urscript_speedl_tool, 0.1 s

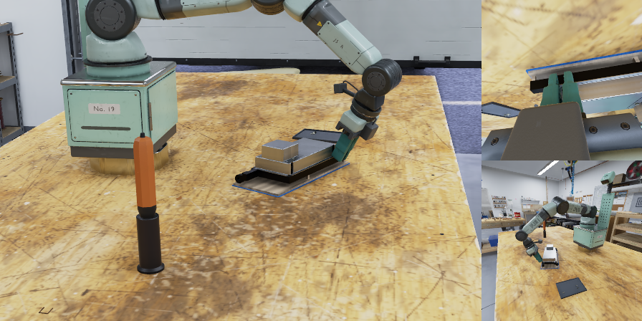R 227 529 1727, -36 88 30, -63 0 -77, 9. Camera 570, -1 30 95, 100 2 0

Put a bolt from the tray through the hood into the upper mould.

speedl(in_tool([0.000, 0.000, 0.000, 0.00, 0.00, 0.00]), a=5)
rq_move(217)
